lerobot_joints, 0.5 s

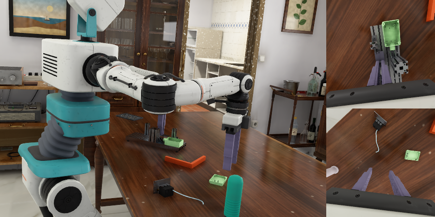R joints 122 96 -117 101 -92 95 66, 342 -540 908, 0 0 -100, 87 49 0, 60. L joints 81 21 -91 81 -98 85 1, 503 81 818, -1 0 -100, -87 -50 1, 7. Torso joints 334. Base. Camera -438 -1248 1292, 57 80 -21, 82 -57 7
{"right_j1.pos": 121.7, "right_j2.pos": 96.1, "right_j3.pos": -117.1, "right_j4.pos": 101.4, "right_j5.pos": -92.5, "right_j6.pos": 94.9, "right_j7.pos": 66.4, "right_grip.pos": 47, "left_j1.pos": 80.7, "left_j2.pos": 20.5, "left_j3.pos": -91.1, "left_j4.pos": 80.9, "left_j5.pos": -97.8, "left_j6.pos": 84.9, "left_j7.pos": 1.0, "left_grip.pos": 5, "t1.pos": 333.6, "forward.pos": 0.0, "left.pos": 0.0, "turn_left.pos": 0.0}

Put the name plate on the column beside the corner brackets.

{"right_j1.pos": 121.7, "right_j2.pos": 96.1, "right_j3.pos": -117.1, "right_j4.pos": 101.4, "right_j5.pos": -92.5, "right_j6.pos": 94.9, "right_j7.pos": 66.4, "right_grip.pos": 47, "left_j1.pos": 80.0, "left_j2.pos": 20.9, "left_j3.pos": -91.4, "left_j4.pos": 81.3, "left_j5.pos": -98.7, "left_j6.pos": 83.8, "left_j7.pos": 1.1, "left_grip.pos": 0, "t1.pos": 333.6, "forward.pos": 0.0, "left.pos": 0.0, "turn_left.pos": 0.0}
